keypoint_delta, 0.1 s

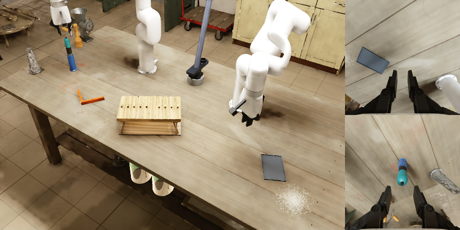R -638 849 1750, 0 100 0, -90 1 -43, 46. L 334 926 1044, 0 100 0, -48 0 88, 22. Camera 1126, 0 65 76, 100 0 0

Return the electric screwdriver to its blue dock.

done
